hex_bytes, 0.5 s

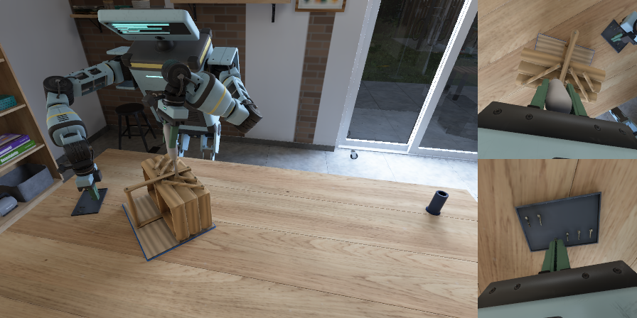R -567 675 774, 0 100 0, -24 0 97, 2. L -220 394 712, -20 97 -16, -61 1 80, 33. Base. Camera 1468, 0 54 84, 100 0 0

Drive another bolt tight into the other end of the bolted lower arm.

800800800800800800F668037FF809800800800FF9800800800
